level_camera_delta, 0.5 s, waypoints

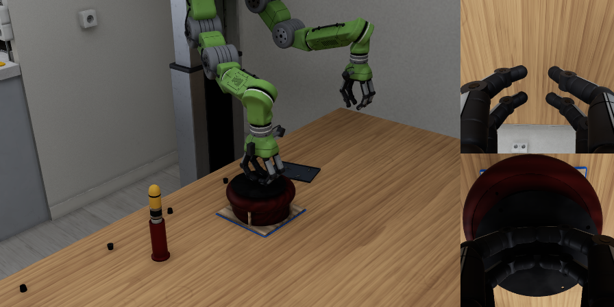R 58 783 1441, 2 100 4, 73 1 -69, 0, tips 18 -6 127, 18 5 126, -18 9 128, -18 -10 129. L 407 753 1925, 0 100 0, -72 0 69, 24, tips 18 20 146, 18 -20 147, -18 -20 147, -18 19 146. Base. Camera 883, -2 43 90, 100 4 0

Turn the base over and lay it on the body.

R504499511500500500500t500501500i500498499m500494497r500508496 L500500500500500500501t500500500i500501500m500500500r500500500 B500500500
